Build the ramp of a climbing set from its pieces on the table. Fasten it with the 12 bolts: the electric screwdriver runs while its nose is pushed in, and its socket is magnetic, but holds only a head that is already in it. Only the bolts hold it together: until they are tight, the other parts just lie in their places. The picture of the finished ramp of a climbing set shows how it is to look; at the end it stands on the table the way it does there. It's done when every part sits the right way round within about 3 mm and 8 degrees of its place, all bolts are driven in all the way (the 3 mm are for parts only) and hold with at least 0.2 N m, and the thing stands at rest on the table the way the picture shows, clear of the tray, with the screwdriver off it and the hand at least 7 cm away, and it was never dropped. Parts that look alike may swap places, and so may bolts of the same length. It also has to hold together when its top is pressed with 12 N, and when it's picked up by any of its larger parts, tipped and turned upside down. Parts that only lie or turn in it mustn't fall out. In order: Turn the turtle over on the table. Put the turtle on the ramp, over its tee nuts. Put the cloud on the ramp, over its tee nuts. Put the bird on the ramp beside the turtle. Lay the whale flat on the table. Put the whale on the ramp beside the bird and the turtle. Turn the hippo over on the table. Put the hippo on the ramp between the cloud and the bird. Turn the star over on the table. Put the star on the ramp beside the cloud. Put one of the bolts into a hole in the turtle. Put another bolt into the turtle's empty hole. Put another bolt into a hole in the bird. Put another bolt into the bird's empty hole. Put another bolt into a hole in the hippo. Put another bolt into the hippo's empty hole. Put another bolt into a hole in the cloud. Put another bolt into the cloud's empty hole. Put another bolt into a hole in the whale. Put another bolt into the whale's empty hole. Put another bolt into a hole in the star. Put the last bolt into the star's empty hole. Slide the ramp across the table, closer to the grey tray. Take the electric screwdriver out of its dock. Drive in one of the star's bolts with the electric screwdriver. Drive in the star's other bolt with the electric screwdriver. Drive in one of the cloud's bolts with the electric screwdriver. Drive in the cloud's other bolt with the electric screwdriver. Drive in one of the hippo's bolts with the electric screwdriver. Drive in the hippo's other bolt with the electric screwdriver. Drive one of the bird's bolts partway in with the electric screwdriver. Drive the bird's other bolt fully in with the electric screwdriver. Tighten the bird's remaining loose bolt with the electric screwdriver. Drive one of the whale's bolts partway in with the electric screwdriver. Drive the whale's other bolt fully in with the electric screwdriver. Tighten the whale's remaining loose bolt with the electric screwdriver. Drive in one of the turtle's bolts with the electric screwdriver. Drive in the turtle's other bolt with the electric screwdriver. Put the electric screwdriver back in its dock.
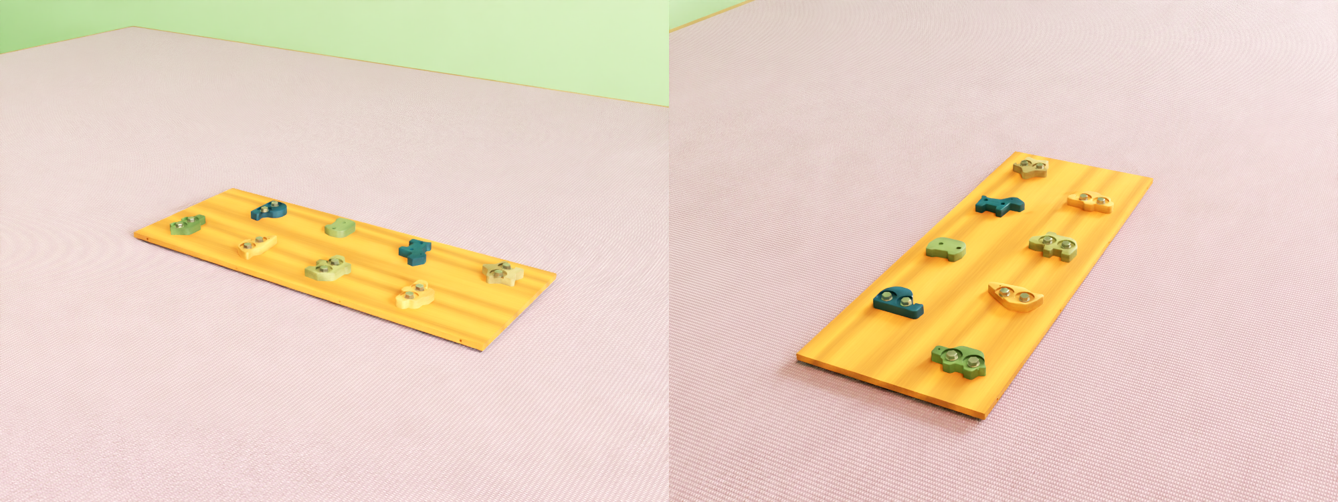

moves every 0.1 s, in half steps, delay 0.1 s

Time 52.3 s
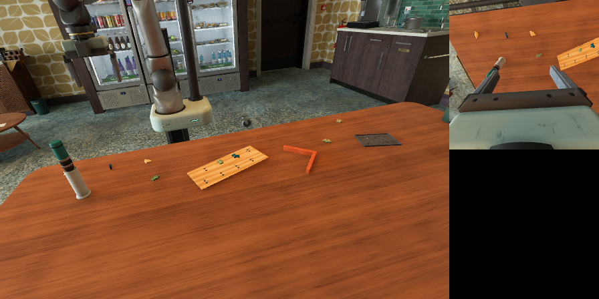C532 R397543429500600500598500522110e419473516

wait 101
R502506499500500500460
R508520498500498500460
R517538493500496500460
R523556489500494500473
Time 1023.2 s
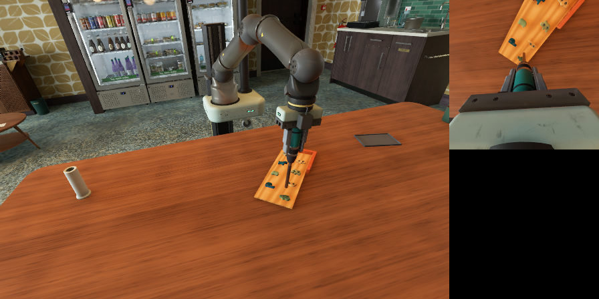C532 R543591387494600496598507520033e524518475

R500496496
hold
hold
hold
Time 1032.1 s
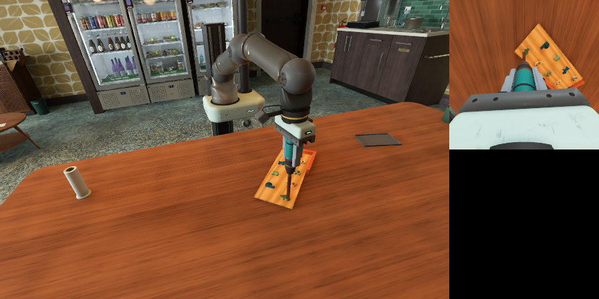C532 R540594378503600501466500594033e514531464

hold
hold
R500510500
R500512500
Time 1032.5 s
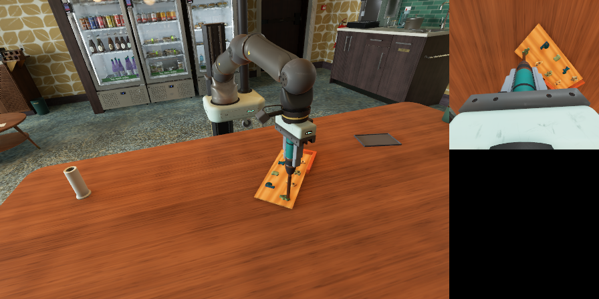C532 R540594378503600501466500594033e514531464

R500514500
R502514499
R502516499
R503516501
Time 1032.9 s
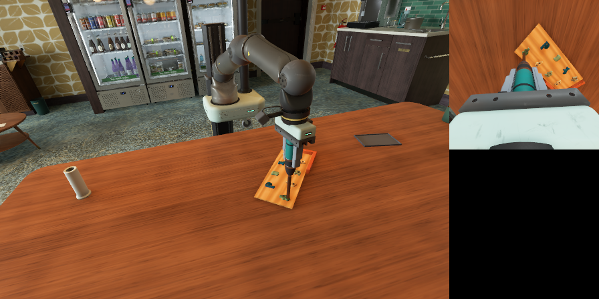C532 R540595377503600501466500594033e514532464

R503518501
R502520499
R502522499
R500524500
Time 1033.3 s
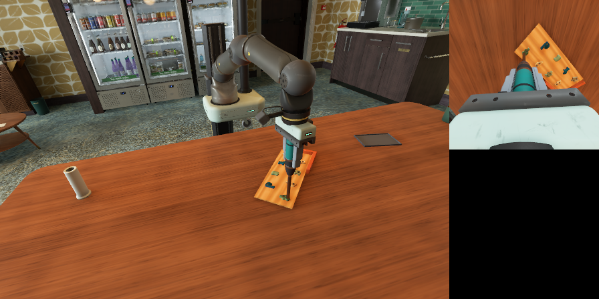C532 R540595378503600501466500594033e514532464

hold
hold
R502524499
hold
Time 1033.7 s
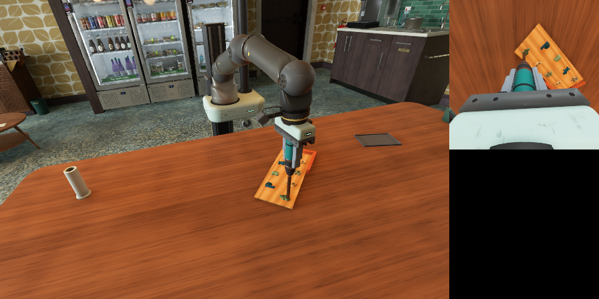C532 R540595378503600501466500594033e514532464

hold
hold
hold
hold
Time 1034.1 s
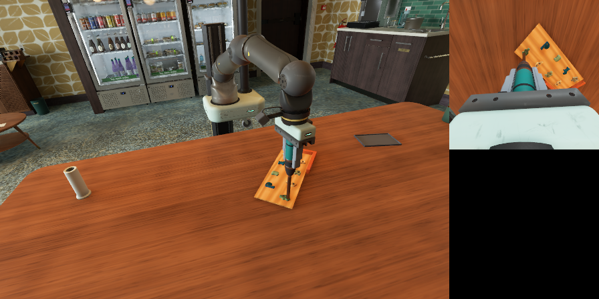C532 R540595378503600501466500594033e514532464

hold
hold
hold
hold
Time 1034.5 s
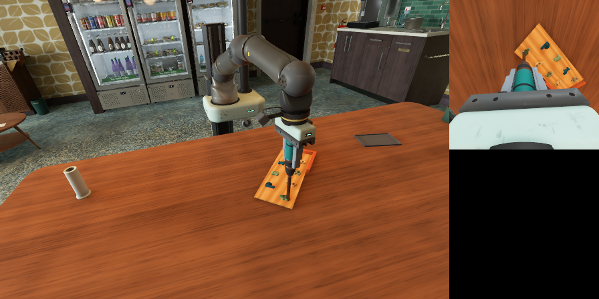C532 R540595378503600501466500594033e514532464

hold
hold
hold
hold
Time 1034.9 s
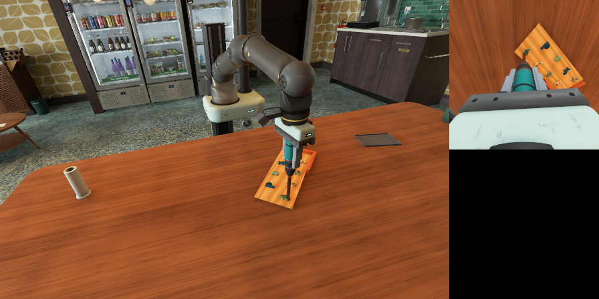C532 R540596378503600501466500594033e514532464

hold
hold
hold
hold
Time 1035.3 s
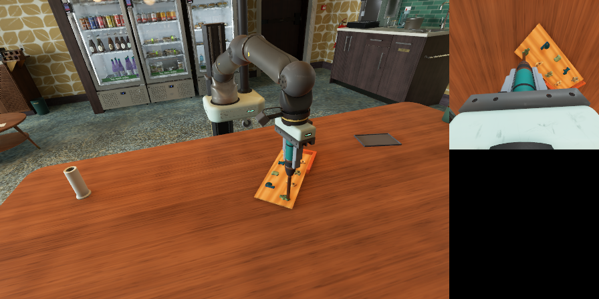C532 R540596378503600501466500594033e514532464

hold
hold
hold
hold
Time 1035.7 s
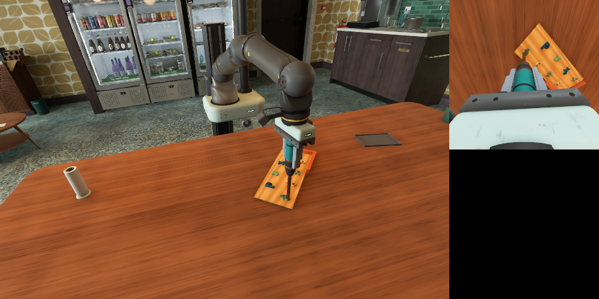C532 R540596378503600501466500594033e514532464

hold
hold
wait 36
R500514500502502499500
R501510502
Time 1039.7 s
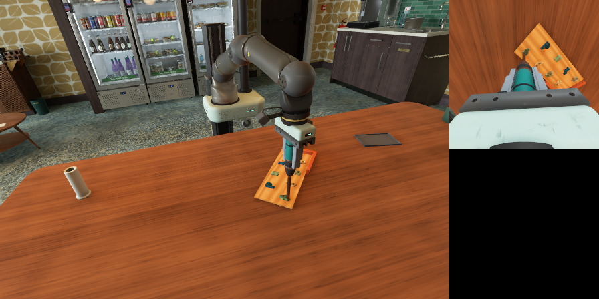C532 R540596378503600501466500594033e514532464

R501504502
R505500504500500500500
R510502513493500504500e516456523
R515502521484500509500
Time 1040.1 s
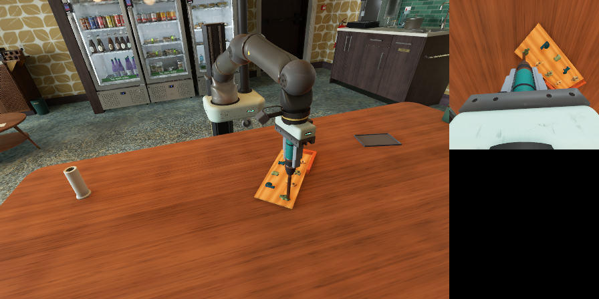C532 R541595378502600501467500594033e514531465

R518504531478500513500
R518508536475500512500
R518508536473500513500
R517510534476500514500
